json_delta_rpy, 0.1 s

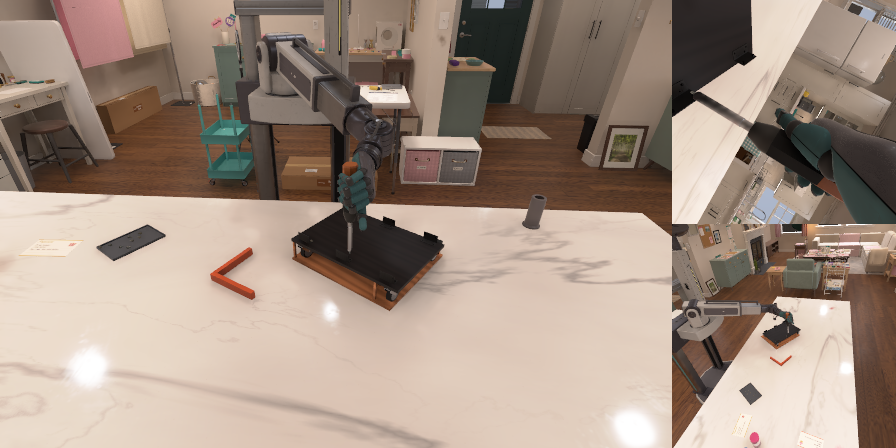R 765 227 223, 54 -80 -27, 82 57 -5, 0, tips 66 95 79, 21 40 86, 5 32 79, -11 31 74, -28 38 72. Base. Camera 1412 296 573, -85 -8 -52, -9 100 -1

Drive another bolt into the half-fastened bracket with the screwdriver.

{"arm": {"position": {"x": 0.7, "y": 0.3, "z": -2.9}}}
